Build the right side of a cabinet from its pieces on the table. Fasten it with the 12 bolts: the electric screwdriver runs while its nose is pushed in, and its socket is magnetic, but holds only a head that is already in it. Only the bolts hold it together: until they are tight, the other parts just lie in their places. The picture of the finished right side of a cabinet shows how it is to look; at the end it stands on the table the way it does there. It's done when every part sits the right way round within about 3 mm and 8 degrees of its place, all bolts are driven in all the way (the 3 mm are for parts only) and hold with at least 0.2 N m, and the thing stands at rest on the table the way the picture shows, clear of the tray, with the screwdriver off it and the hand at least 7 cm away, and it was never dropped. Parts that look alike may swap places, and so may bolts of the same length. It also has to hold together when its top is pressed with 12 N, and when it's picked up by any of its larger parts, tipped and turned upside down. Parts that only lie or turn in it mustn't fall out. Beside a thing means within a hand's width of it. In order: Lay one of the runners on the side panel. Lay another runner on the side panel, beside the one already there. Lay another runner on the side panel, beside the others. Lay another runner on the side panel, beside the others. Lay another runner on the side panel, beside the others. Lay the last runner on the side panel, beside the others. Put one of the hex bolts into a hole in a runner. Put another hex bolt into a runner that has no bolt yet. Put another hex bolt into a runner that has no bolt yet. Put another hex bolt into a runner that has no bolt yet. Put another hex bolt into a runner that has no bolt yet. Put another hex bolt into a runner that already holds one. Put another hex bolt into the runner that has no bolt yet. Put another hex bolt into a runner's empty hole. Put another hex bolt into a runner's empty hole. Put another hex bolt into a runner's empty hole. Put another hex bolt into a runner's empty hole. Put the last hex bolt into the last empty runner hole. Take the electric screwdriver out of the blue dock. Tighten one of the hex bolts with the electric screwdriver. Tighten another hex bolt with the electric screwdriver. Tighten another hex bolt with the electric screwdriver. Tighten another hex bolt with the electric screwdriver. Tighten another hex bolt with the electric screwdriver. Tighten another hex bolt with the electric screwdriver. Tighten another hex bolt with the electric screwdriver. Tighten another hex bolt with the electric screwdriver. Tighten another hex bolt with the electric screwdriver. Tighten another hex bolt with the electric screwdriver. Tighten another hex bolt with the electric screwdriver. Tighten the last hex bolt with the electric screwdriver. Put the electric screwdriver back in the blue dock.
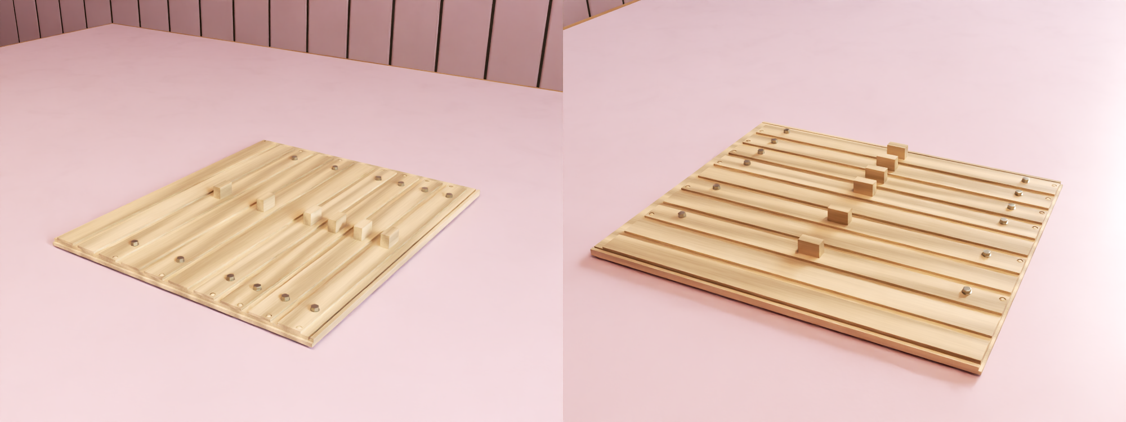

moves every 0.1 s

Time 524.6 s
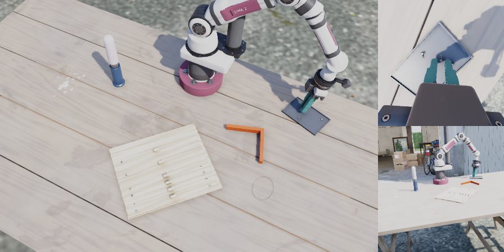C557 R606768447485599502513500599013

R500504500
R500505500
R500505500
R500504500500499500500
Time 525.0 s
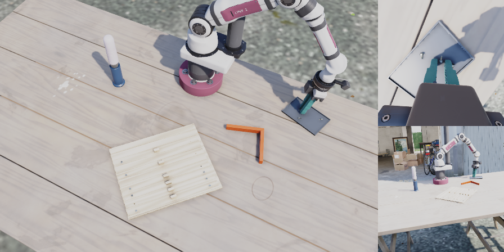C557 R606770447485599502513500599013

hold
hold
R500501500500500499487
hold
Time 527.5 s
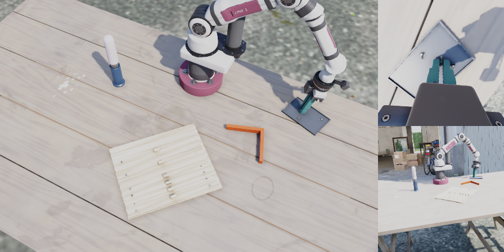C557 R606771447486599502512500599006

R500492500
R498485497500497500500
R493480489499488501500
R487480480498480502500
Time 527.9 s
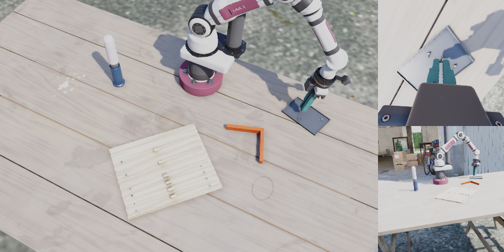C557 R604764443485599499499501600006

R482485474497473504500
R478491471497468506500
R476494471497467507500
R475496471497467508500
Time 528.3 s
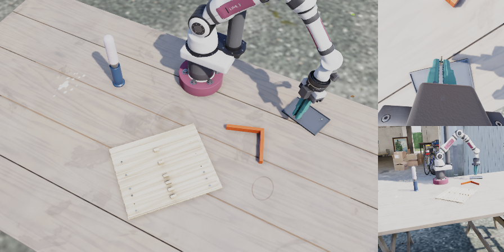C557 R595760431481597488454502589006

R475498471498467509500
R475499471499468511500
R475499473499468512500
R474498474500469513500
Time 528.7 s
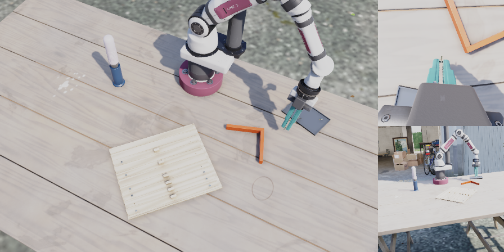C557 R585759421475594477421494561006

R474497475500469514500
R474497476501469516500
R473498477502470517500
R471498478503471518500
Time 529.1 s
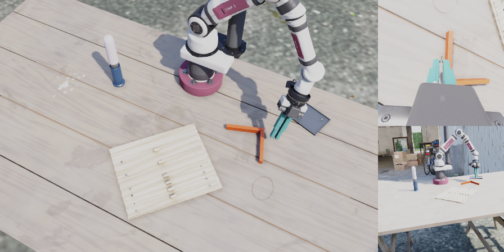C557 R572758409467588465406470514006

R471499480503472519500
R471499481504473520500
R471499482505474521500
R471499483506474522500
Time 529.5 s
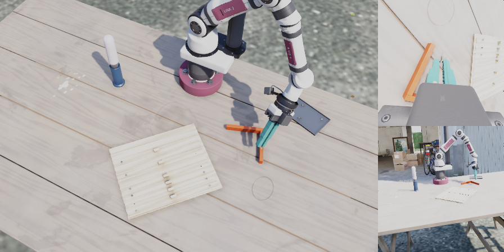C557 R559758401458580456421444474006

R472499484507475522500
R471498485508475523500
R471498486509477524500
R470498487509478524500
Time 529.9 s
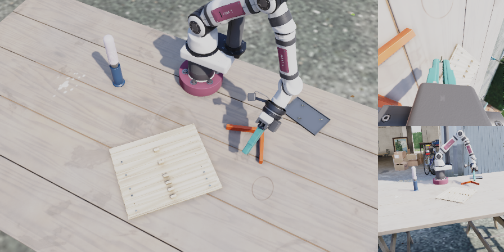C557 R546757395449570450459429443006

R470498489510479525500
R471499491511480525500
R472499493512481526500
R473498494513482526500
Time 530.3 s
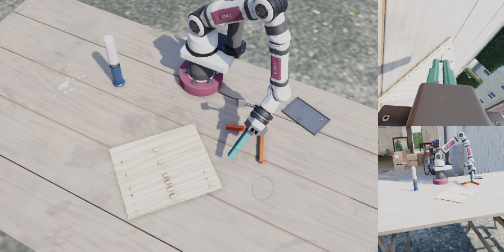C557 R535757391442560445499432426006

R473498494514483526500
R473499495515484527500
R472500497515485527500
R473501498516486527500
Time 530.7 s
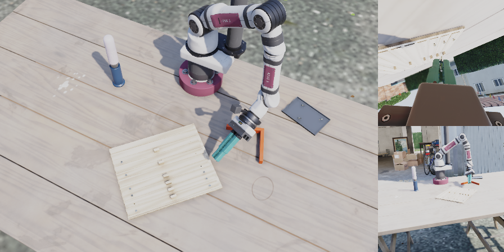C557 R523756389435549442541458419006

R474504499516488526500
R477509499515490523500
R483515500512493518500
R489517501508496512500
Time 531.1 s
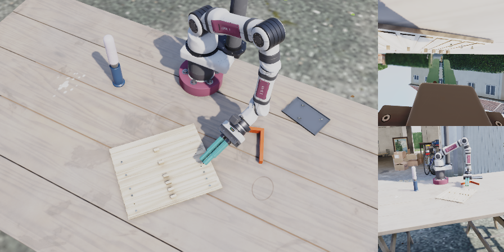C557 R513761389428537441562497422006

R495514501
R499510501501499501500
R500508501
R500505500
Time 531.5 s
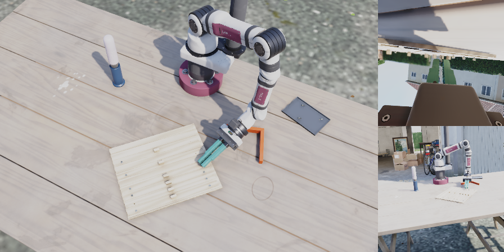C557 R512765389428536441563500422006

R500502500
hold
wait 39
R500501500
R500501500500499500500
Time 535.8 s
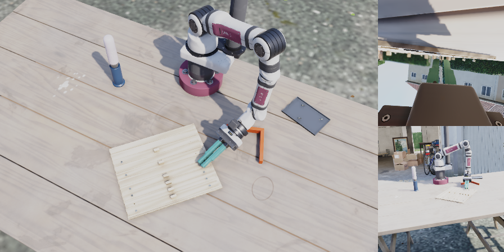C557 R512766389428536441563500423006

R500501500500498500500
hold
R500501501
hold
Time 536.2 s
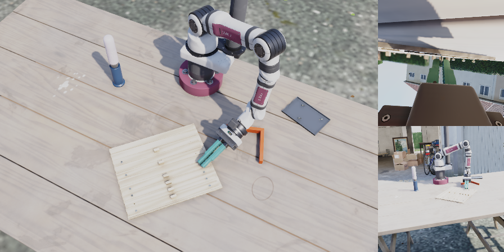C557 R512766389429536440564500424006

R500501500
R500502500
hold
hold
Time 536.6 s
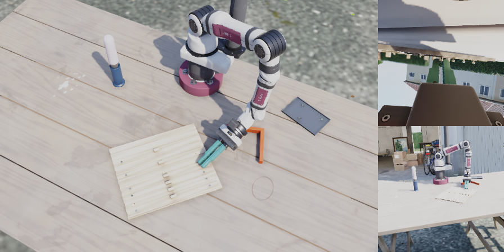C557 R512767389429536440564500423006

hold
hold
hold
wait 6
R500500500501501499500
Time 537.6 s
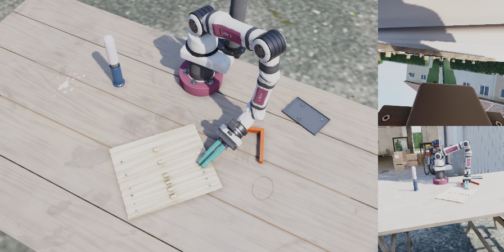C557 R512767389429536440564500423006

R499500500
R499501500
R500502500
hold
